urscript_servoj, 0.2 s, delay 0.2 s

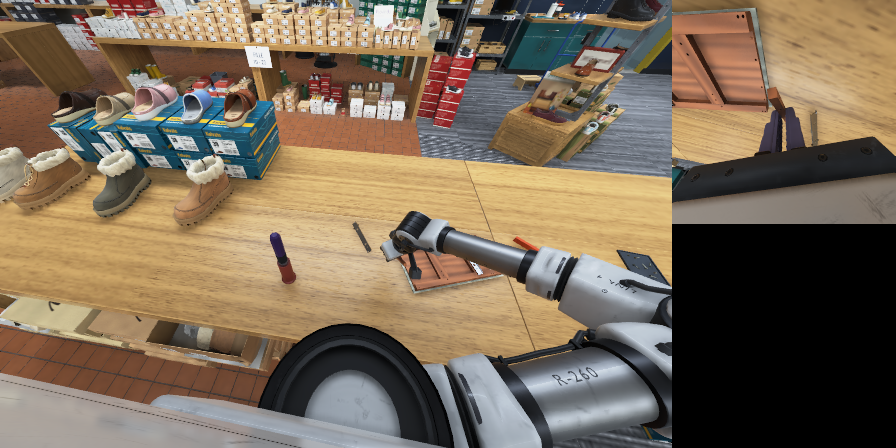R joints 79 103 -111 130 -112 55 28, 654 -115 97, 33 -2 -94, -49 85 -19, 7. Torso joints 668. Base. Head 9 50. Camera 246 12 695, 64 10 -77, 16 -99 0
servoj([1.3727, 1.7952, -1.9341, 2.2715, -1.9535, 0.9642, 0.4836])
rq_move(238)
set_torso([0.668])
set_base([0.000, 0.000, 0.0000])
set_head([0.1565, 0.8715])

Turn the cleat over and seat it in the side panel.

servoj([1.7364, 1.5628, -2.0476, 2.2410, -2.2182, 0.5321, 0.3923])
rq_move(255)
